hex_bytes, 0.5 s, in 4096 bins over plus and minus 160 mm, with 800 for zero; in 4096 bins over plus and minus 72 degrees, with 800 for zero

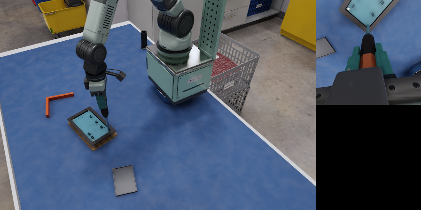R -213 645 695, 0 100 1, -8 -1 100, 27. Camera 1602, 0 69 72, 100 0 0

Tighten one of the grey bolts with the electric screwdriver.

80280C808800800800FFF
